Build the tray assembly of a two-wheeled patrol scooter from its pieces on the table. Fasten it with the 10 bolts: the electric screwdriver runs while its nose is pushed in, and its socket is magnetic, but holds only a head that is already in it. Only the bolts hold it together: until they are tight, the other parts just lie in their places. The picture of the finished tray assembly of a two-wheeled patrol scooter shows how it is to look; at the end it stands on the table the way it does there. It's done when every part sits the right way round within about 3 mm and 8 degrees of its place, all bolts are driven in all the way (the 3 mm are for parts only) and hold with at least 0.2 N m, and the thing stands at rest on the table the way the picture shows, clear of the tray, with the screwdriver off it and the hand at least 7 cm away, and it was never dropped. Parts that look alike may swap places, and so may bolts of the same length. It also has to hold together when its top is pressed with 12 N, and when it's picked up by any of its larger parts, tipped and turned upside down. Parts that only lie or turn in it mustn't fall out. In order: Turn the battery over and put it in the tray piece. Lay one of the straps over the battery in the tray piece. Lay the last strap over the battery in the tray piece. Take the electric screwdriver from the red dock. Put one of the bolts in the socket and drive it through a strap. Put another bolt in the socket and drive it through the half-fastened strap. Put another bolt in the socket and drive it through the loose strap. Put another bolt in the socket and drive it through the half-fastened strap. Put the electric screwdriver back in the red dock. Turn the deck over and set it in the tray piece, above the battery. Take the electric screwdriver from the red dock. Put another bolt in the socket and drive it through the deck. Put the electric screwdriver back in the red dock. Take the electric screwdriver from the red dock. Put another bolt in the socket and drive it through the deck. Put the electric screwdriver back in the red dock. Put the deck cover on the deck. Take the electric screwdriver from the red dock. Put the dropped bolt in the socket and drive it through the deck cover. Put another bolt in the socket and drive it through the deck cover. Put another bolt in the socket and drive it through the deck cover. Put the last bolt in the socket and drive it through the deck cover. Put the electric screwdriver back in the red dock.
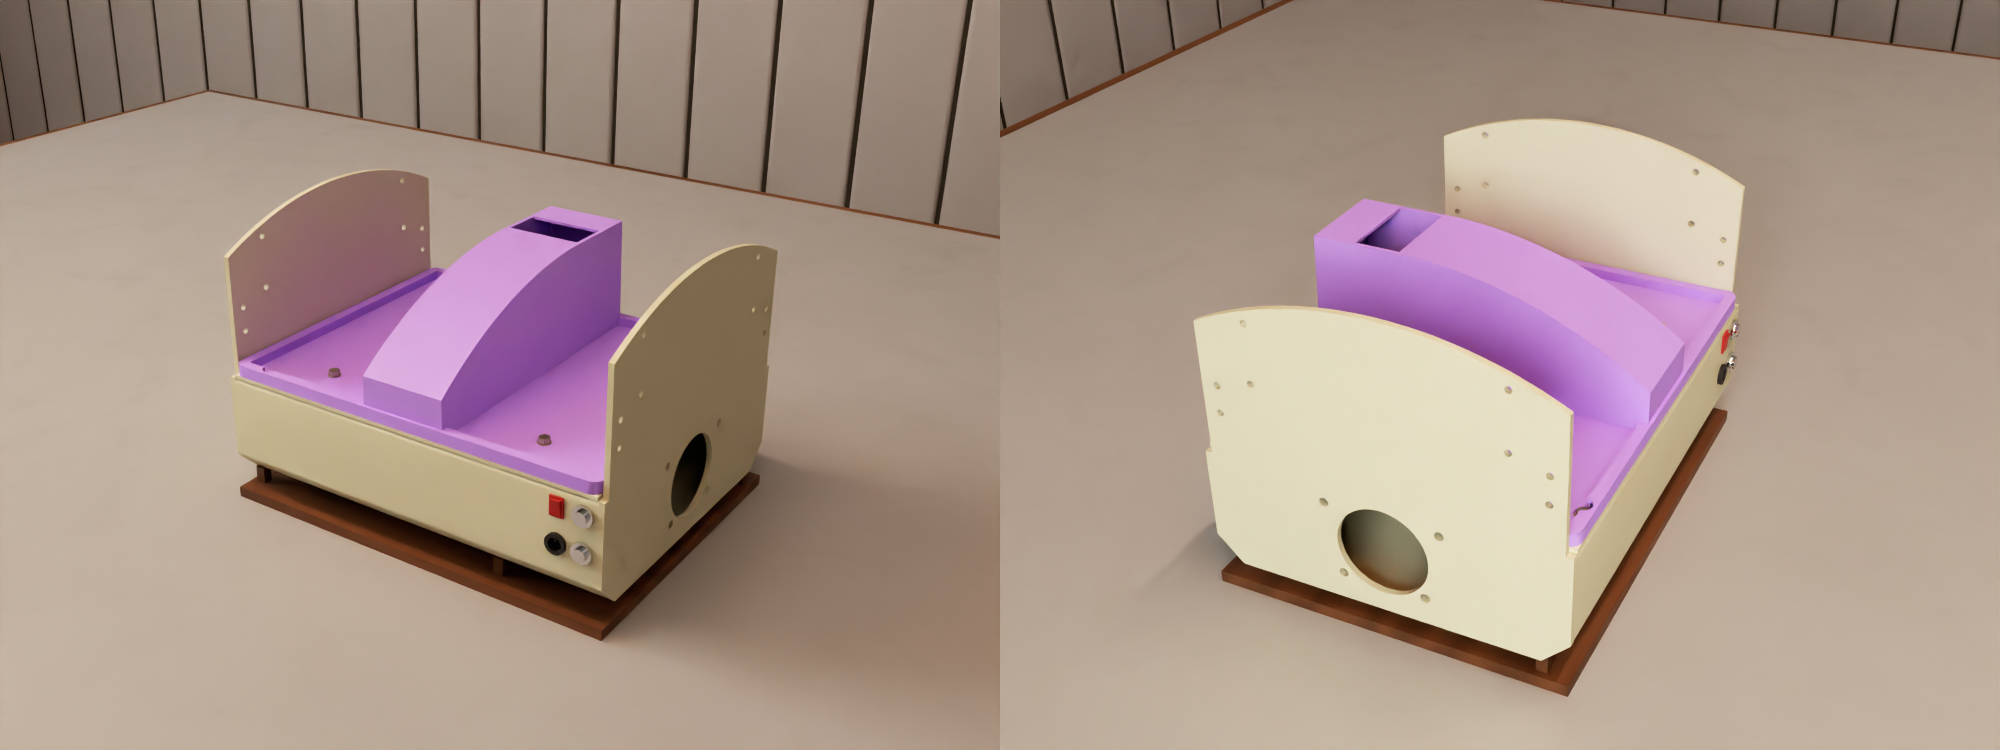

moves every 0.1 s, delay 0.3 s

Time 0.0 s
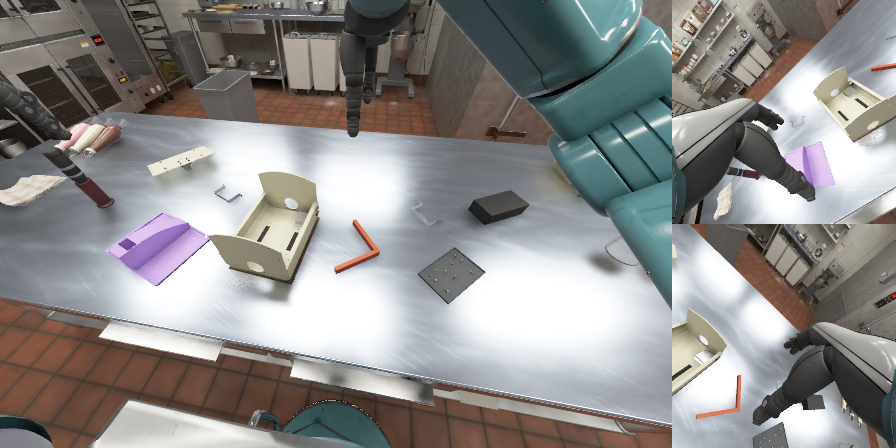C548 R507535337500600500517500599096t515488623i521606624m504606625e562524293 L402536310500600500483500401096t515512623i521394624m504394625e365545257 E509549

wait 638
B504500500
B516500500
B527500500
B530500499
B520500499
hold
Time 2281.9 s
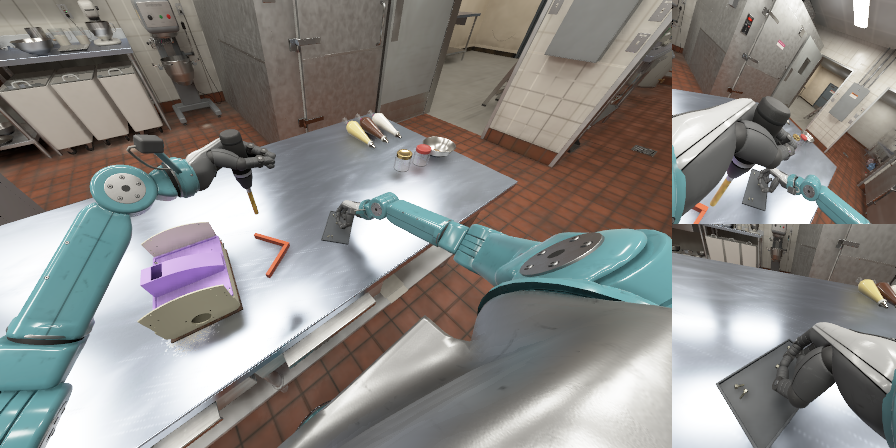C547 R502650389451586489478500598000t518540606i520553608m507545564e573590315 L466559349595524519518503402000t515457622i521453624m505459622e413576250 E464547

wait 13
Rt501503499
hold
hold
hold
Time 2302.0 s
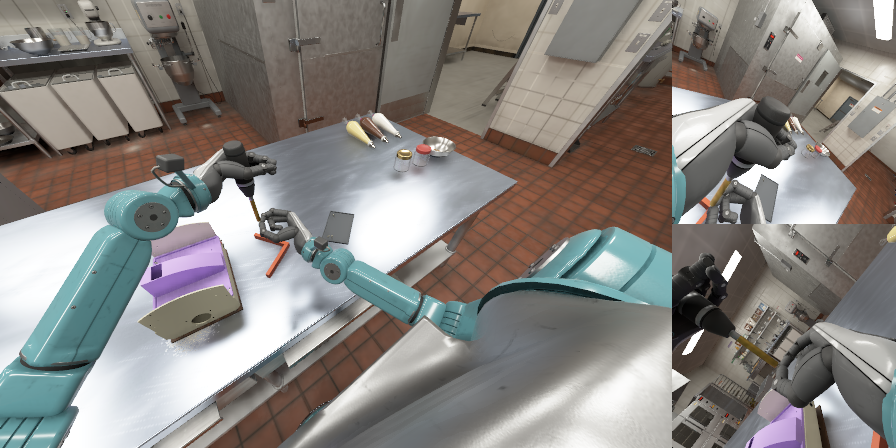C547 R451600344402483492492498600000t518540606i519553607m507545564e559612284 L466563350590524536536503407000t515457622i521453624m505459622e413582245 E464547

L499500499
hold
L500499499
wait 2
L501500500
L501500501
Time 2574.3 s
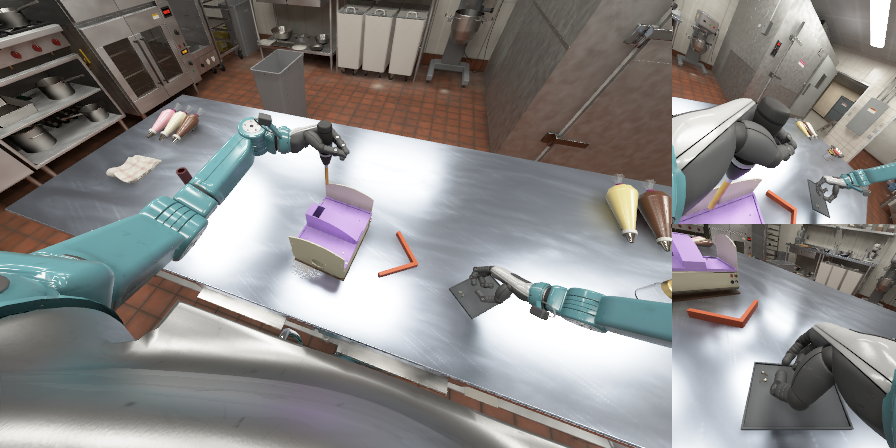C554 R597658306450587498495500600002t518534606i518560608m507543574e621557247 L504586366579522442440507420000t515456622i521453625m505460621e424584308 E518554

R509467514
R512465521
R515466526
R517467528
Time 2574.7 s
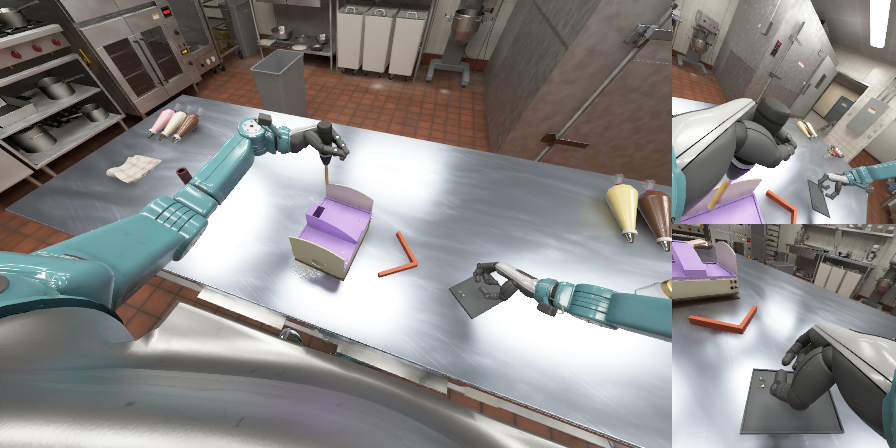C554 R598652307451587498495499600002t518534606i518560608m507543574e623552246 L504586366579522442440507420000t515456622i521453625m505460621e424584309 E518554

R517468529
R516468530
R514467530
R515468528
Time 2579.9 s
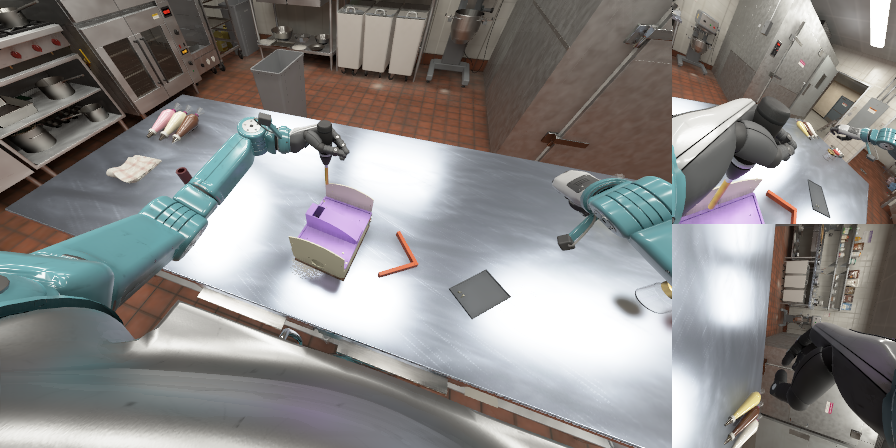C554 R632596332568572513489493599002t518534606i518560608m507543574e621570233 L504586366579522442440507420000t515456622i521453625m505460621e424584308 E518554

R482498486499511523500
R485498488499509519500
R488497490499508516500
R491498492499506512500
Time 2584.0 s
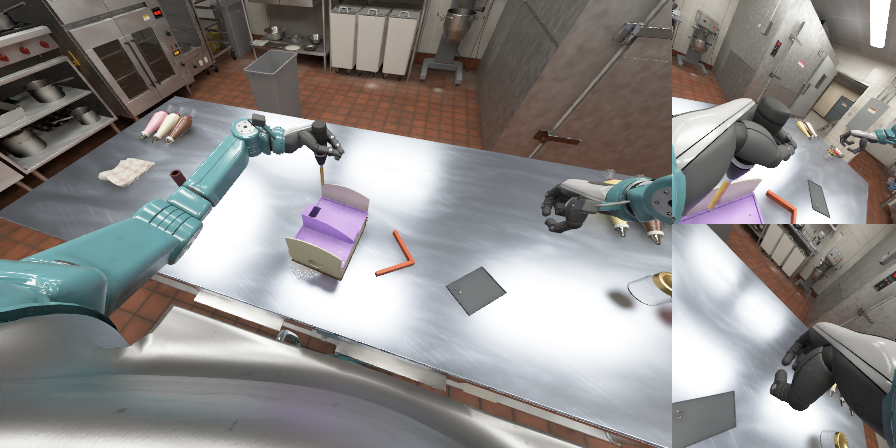C554 R609597324500600500527500596002t518534606i518560608m507543574e621573234 L498586366581522446444507418000t515456622i521453625m505460621e421584305 E515554

E368501
E381501
E407501
E442501
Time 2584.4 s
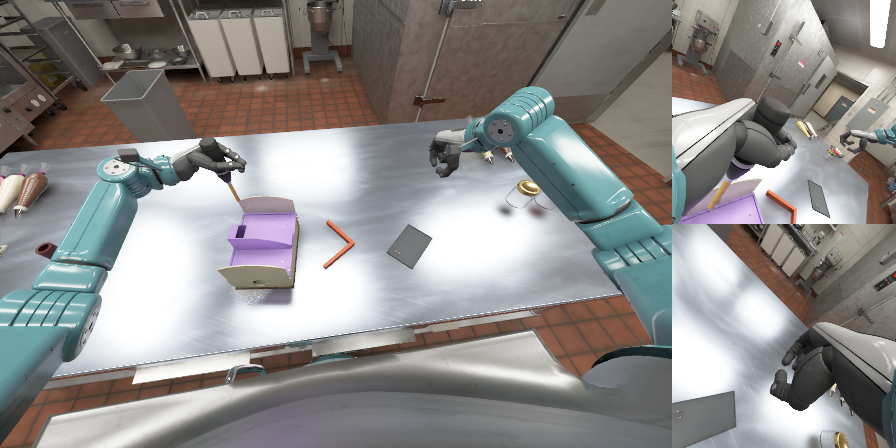C554 R553597366500600500478500598002t518534606i518560608m507543574e606573292 L435586350597522491489507401000t515456622i521453625m505460621e396584260 E487555

hold
hold
hold
hold
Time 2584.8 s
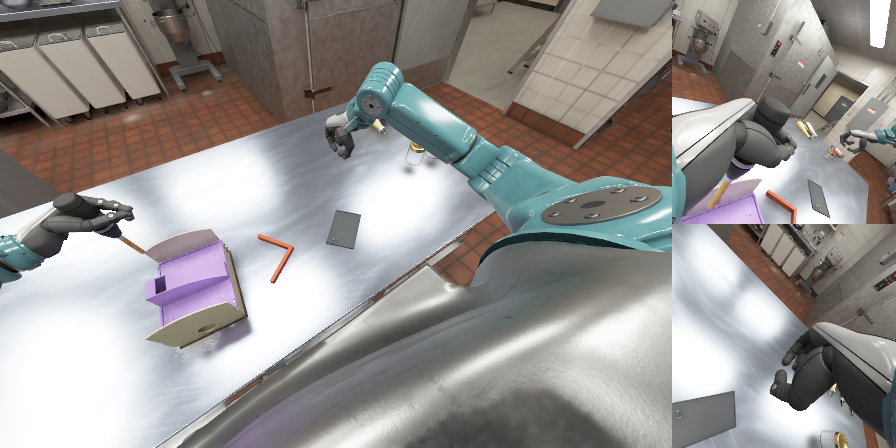C554 R499597376500600500443500582002t518534606i518560608m507543574e575573328 L396586317593522528527507404000t515456622i521453625m505460621e393584219 E465555

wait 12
R500501499500501500500
R500506496500507502500
R501513492500514504500
R502521487500522506500
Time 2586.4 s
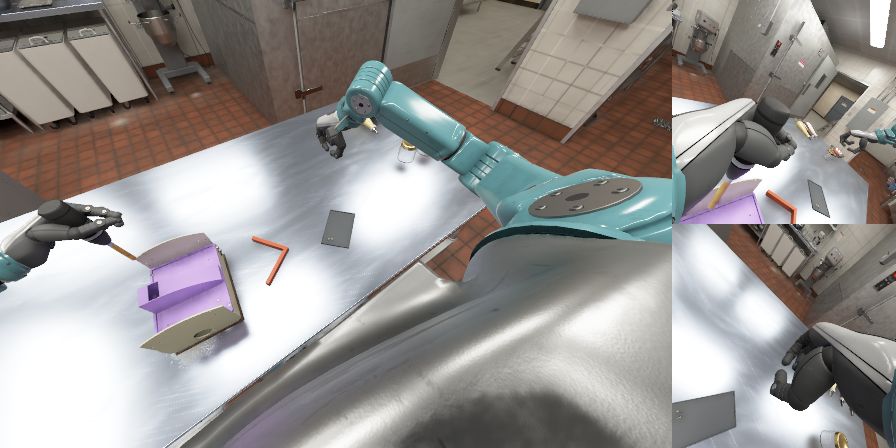C555 R496597376500600500441500581002t518534606i518560608m507543574e573573330 L394586315593522530529507405000t515456622i521453625m505460621e394584217 E464555

R502526484499528507500
R502528483499530508500
R502528484499530507500
R501528483499530507500
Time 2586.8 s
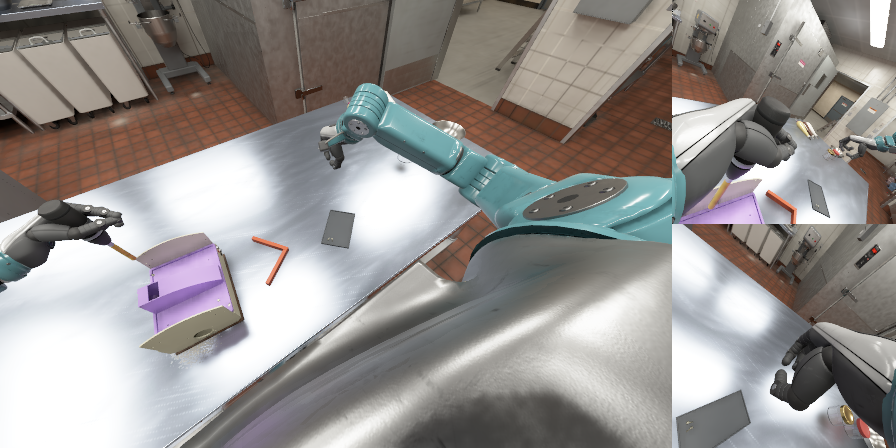C555 R496604372493600501463497593002t518534606i518560608m507543574e574577326 L394586315593522530529507405000t515456622i521453625m505460621e394584217 E464555

R500528482500531507500
R500527482500531508500
R501526482501531507500
R501527483502531506500
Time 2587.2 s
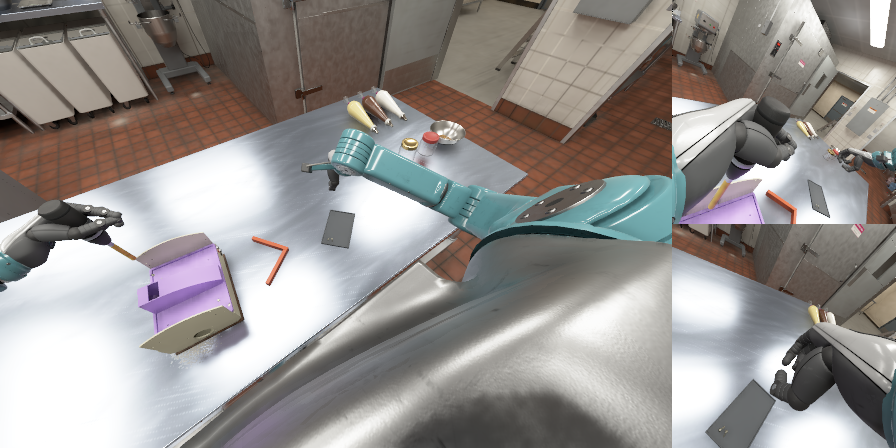C555 R496616365483598504508497600002t518534606i518560608m507543574e571588318 L394586315593522530529507405000t515456622i521453625m505460621e394584217 E464555

R500528483504530505500
R499528482506530505500
R500527480506531504500
R501526481506531504500
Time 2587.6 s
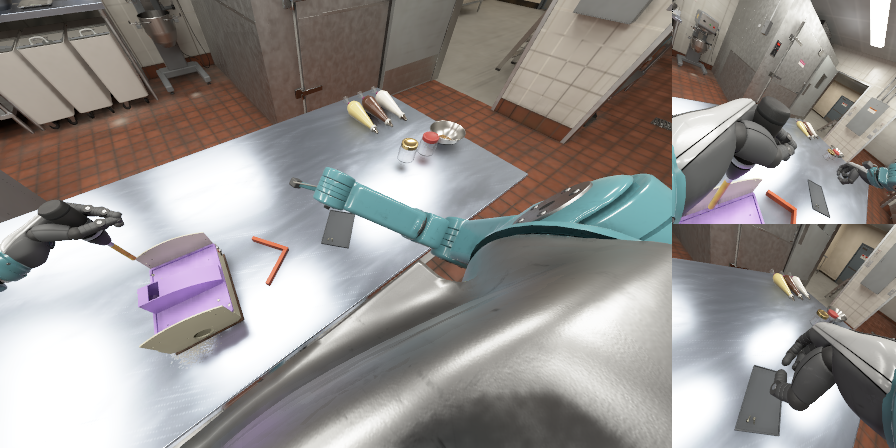C555 R496627358477596516552498585002t518534606i518560608m507543574e563599308 L394586315593522530529507405000t515456622i521453625m505460621e394584217 E464555

R501526482507530504500e470513467
R500528482507530504500
R499529481507530504500
R498527483506529504500
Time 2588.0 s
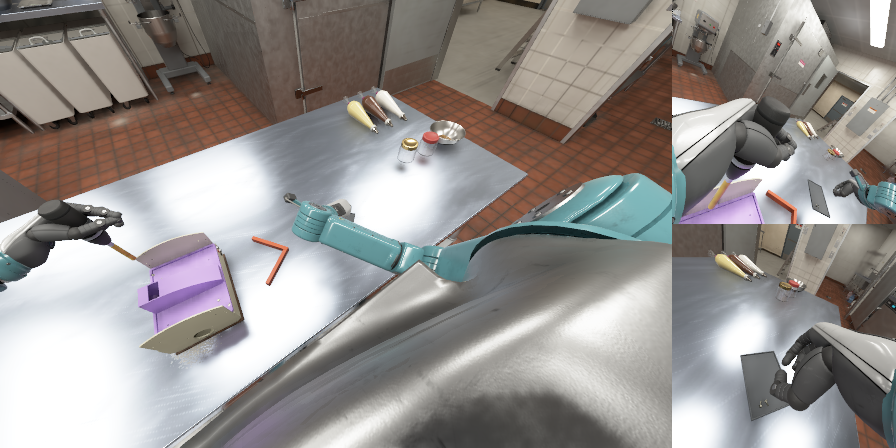C555 R496638351482592534584497553002t518534606i518560608m507543574e551607295 L394586315593522530529507405000t515456622i521453625m505460621e394584217 E464555

R498525486505525503500
R498523492503515502500
R498521497502506501500
R500512499
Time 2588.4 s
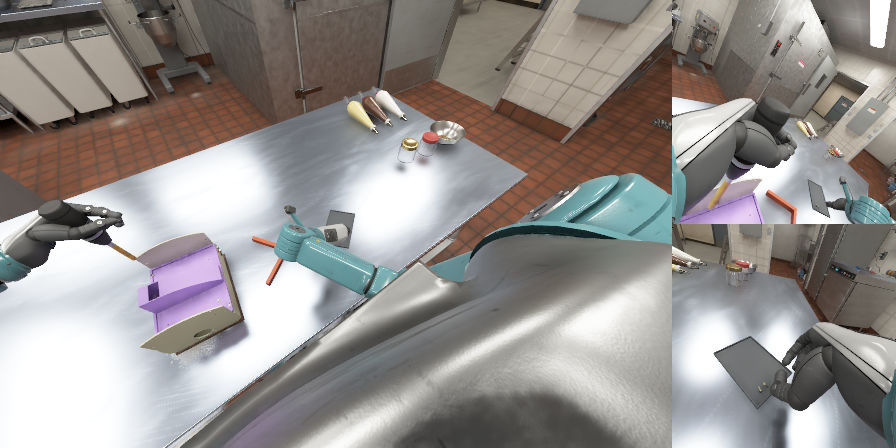C555 R496650344495588548599499513002t518534606i518560608m507543574e538610283 L394586315593522530529507405000t515456622i521453625m505460621e394584217 E464555

R500504500
hold
R500500500
hold
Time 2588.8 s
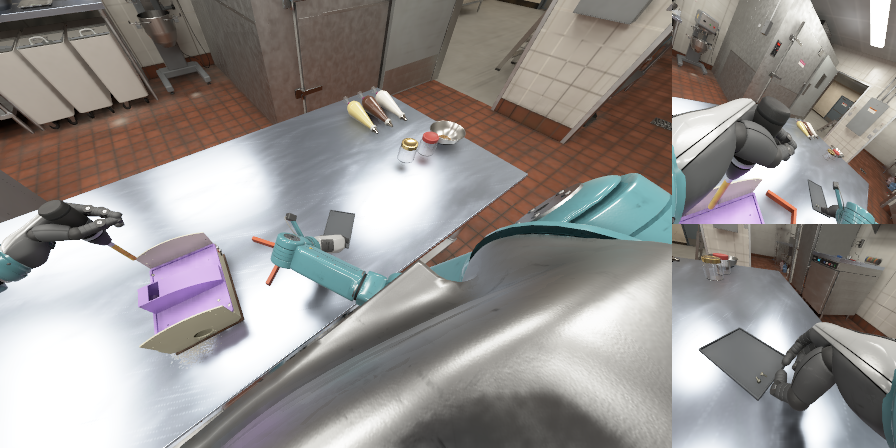C555 R496657343499586551600500503002t518534606i518560608m507543574e532610281 L394586315593522530529507405000t515456622i521453625m505460621e394584217 E464555

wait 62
Li496534477
hold
hold
hold
hold
hold
hold
hold
hold
hold
hold
R501495501
R502488501
R502485501
R501486501
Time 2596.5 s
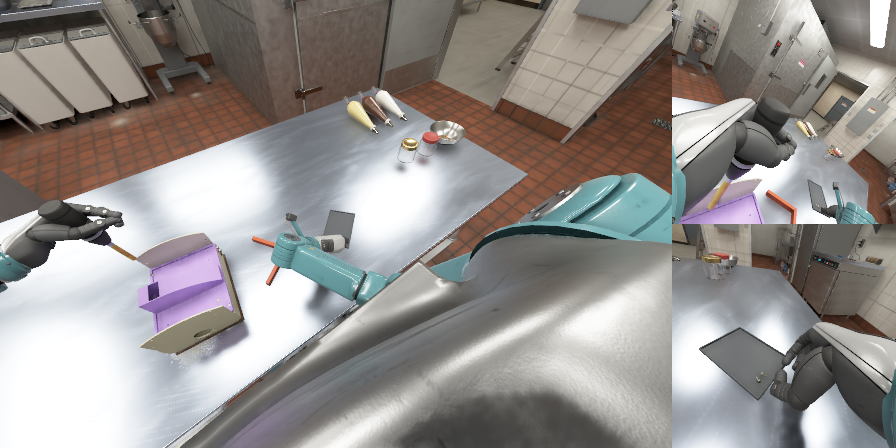C555 R496657343498586551600500503002t518534606i518560608m507543574e532610281 L394586315593522530529507405000t515456622i521452625m505460621e394584217 E464555

R500491501
hold
hold
R500500500
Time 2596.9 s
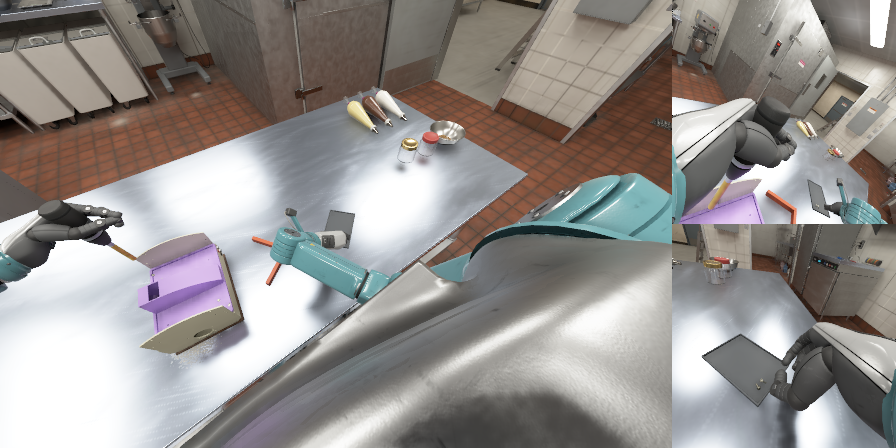C555 R497652343498586551600500503002t518534606i518560608m507543574e533610281 L394586315593522530529507405000t515456622i521452625m505460621e394584217 E464555

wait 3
Ri500499501
Rt500504495i499496507
Rt501507490i499492514
Rt502509481i499494515
Rt503506483i500491508
Rt502503486
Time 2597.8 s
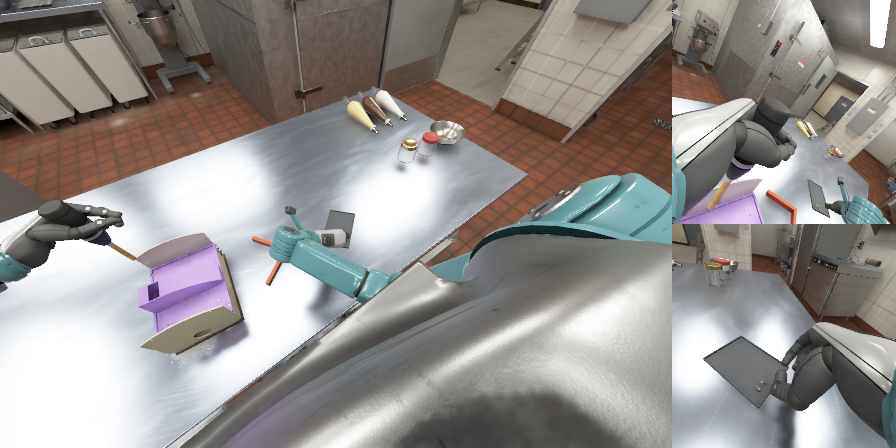C555 R496651343498586551600500503001t518535605i518559611m507543574e533610281 L394586315593522530529507405000t515456622i521452625m505460621e394584217 E464555

Rt501501492
hold
Rt500500498
hold
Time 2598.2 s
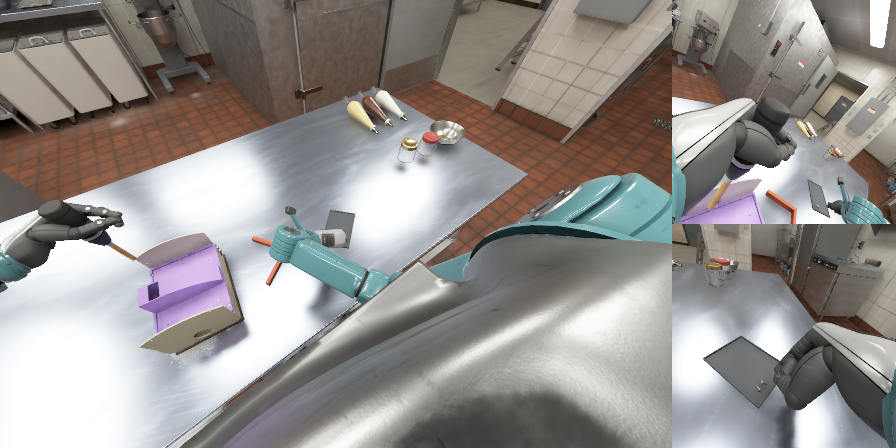C555 R496651343498586551600500503000t520544585i517550625m507543574e533610281 L394586315593522530529507405000t515456622i521452625m505460621e394584217 E464555

Rt500500499
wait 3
R500500500499497500500
R501500501497490499500e512501505
R501501502495482497500
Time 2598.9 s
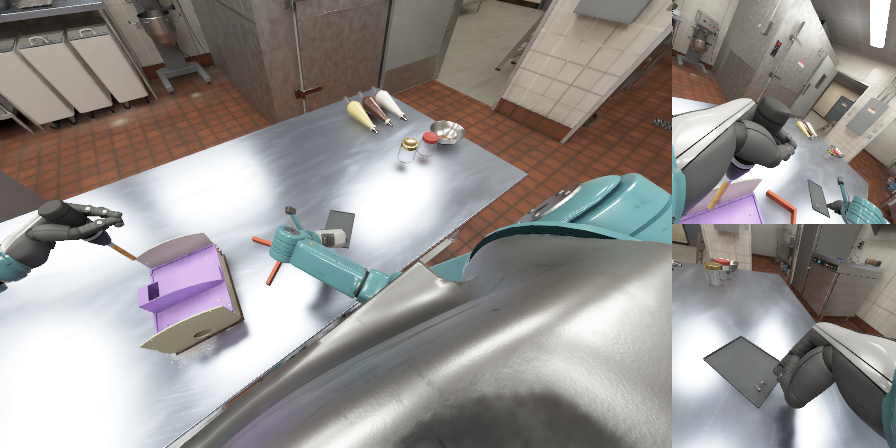C555 R496651343498586551600500503000t521544580i517548625m507543574e533610281 L394586315593522530529507405000t515456622i521452625m505460621e394584217 E464555

R501502503493476496500
R501502503492472496500
R501500503492470496500
R501501503492470496500e534497514
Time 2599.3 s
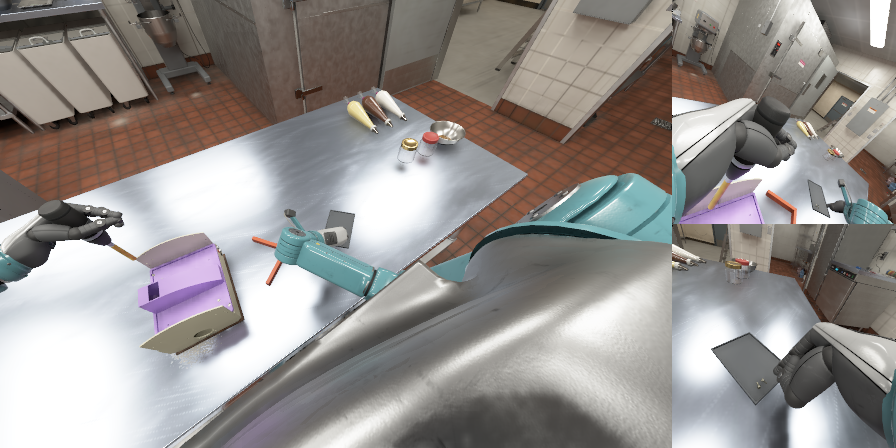C555 R496652344492589545598498522000t521544580i517548625m507543574e537611283 L394586315593522530529507405000t515456622i521452625m505460621e394584217 E464555

R500501504492470496500
R500502504493470495500
R499502504494470494500
R499502504495470493500
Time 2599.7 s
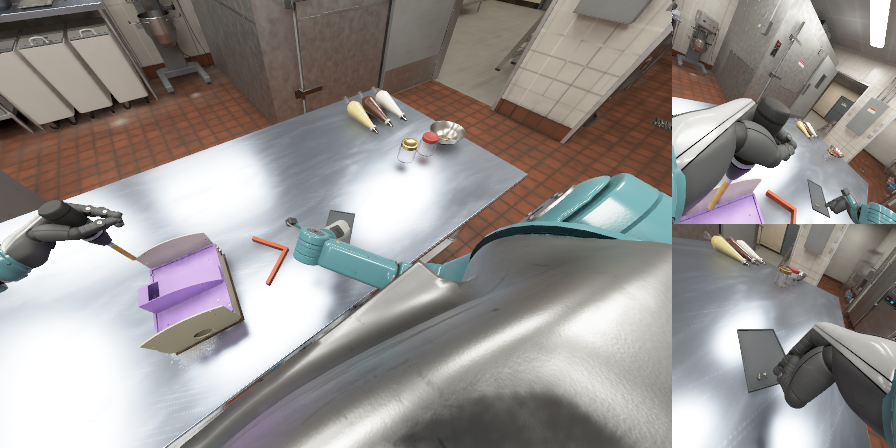C555 R496652345482594528578497562000t521544580i517548625m507543574e551610287 L394586315593522530529507405000t515456622i521452625m505460621e394584217 E464555

R499502504497469493500e524486521
R499502503498470492500
R499502502498470492500
R498502502498470492500
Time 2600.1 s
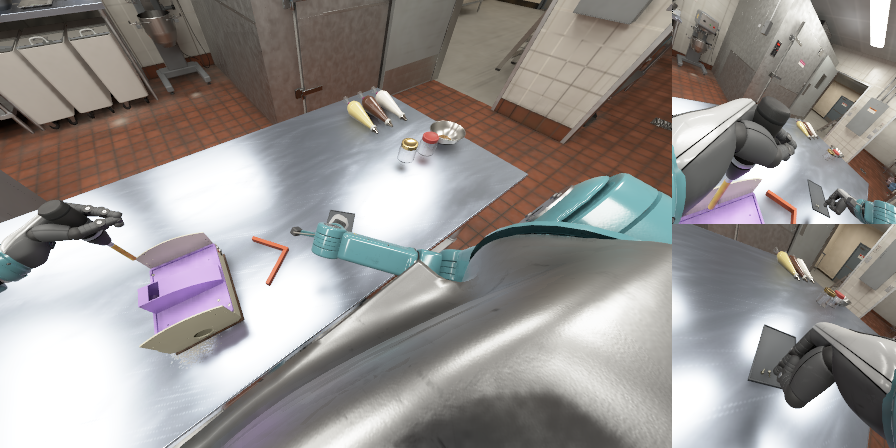C555 R496653346483598511543497590000t521544580i517548625m507543574e562607293 L394586315593522530529507405000t515456622i521452625m505460621e394584217 E464555

R498501503498470491500
R498503502498473492500
R498505502499480494500
R499509501499488497500e503493509
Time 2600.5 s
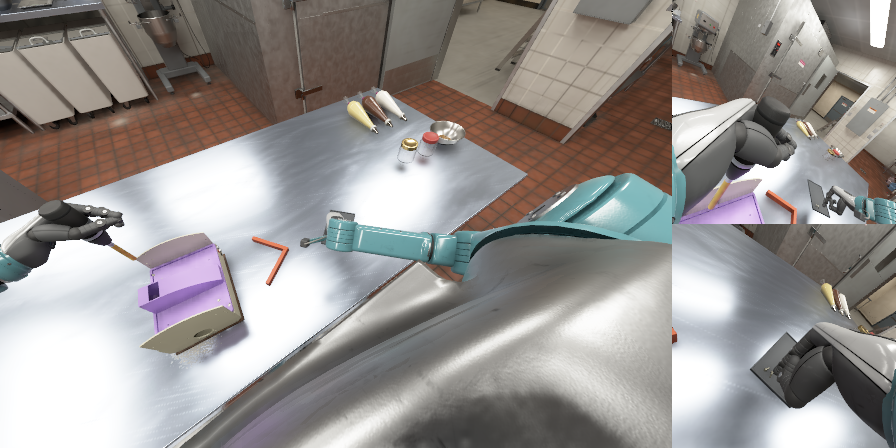C555 R495655346493600503499497600000t521544580i517548625m507543574e570601302 L394586315593522530529507405000t515456622i521452625m505460621e394584217 E464555

R500514501499494499500
R501514500
R501508499
hold
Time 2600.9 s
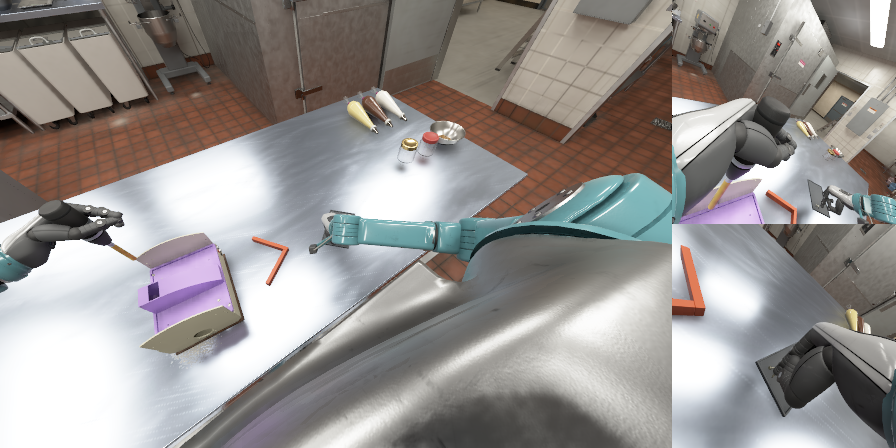C555 R495657347500600500473500596000t521544580i517548625m507543574e573596307 L394586315593522530529507405000t515456622i521452625m505460621e394584217 E464555

R500500500
hold
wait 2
R500501500
R500503501
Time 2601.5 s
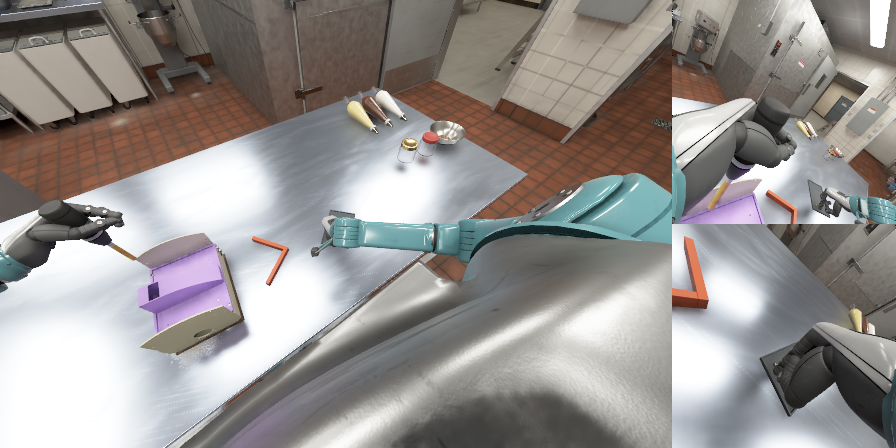C555 R495661347500600500472500596000t521544580i517548625m507543574e572597307 L394586315593522530529507405000t515456622i521452625m505460621e394584217 E464555

R500504501
R500504501
R500503501
hold
R500500500i500499500
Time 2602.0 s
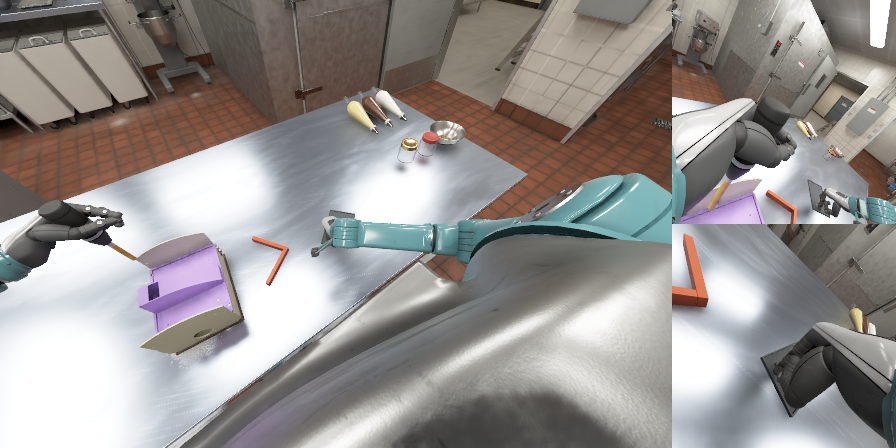C555 R495662347500600500472500596000t521544580i517548625m507543574e572597307 L394586315593522530529507405000t515456622i521452625m505460621e394584217 E464555

hold
Ri500501500
Ri500501500
hold
hold
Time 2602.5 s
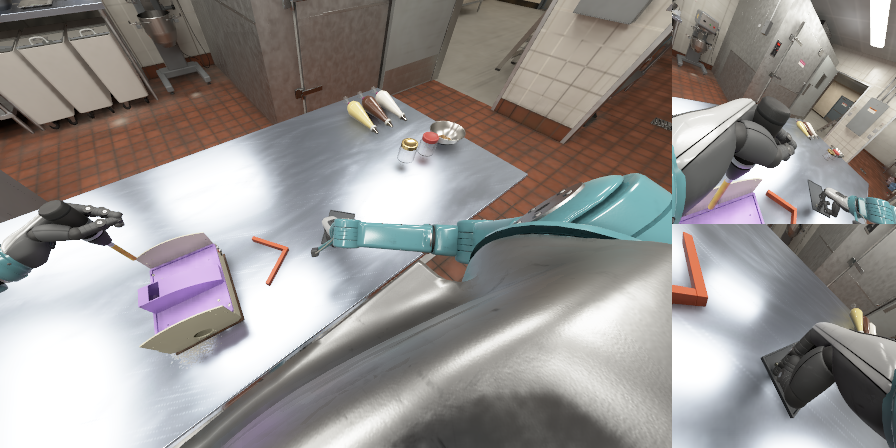C555 R495662347500600500472500596000t521544580i517547624m507543574e572597307 L394586315593522530529507405000t515456622i521452625m505460621e394584217 E464555

Ri500502501
hold
R500499500
R500499503
R499499506
R499499507
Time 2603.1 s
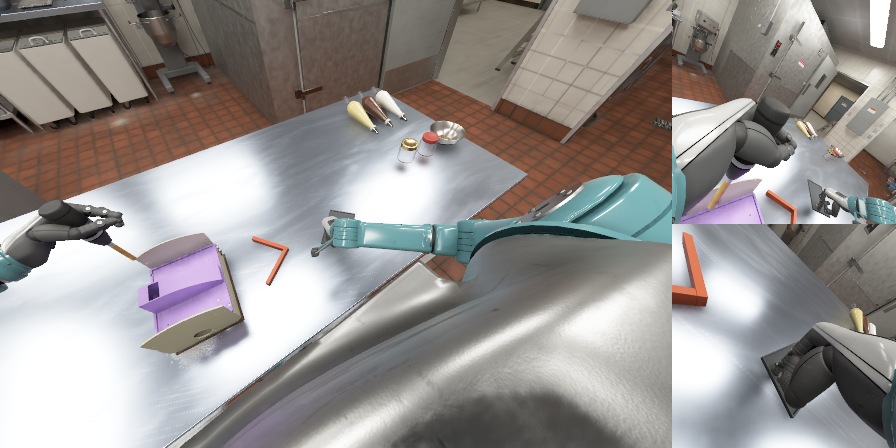C555 R495662347500600500472500596000t521544580i518547624m507543574e572597307 L394586315593522530529507405000t515456622i521452625m505460621e394584217 E464555

R499500507
R500501506
R500501506
R499500506
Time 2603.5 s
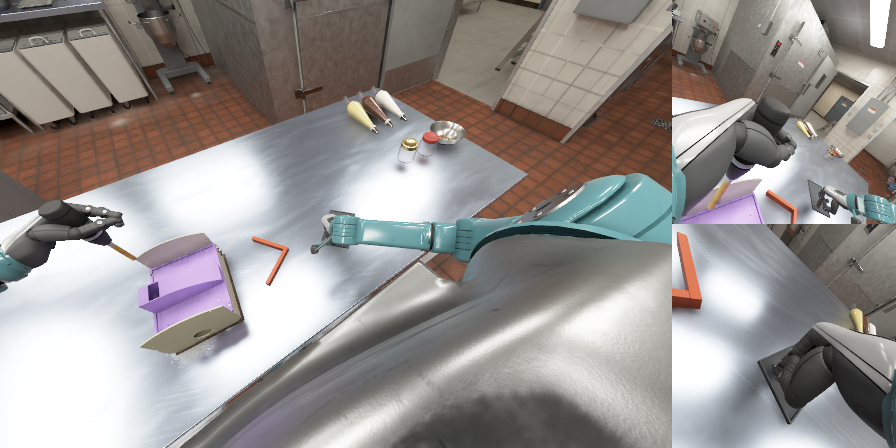C555 R495662350500600500472500596000t521544580i518548625m507543574e571597308 L394586315593522530529507405000t515456622i521452625m505460621e394584217 E464555

R500498506
R501493505
R501487503
R500478501
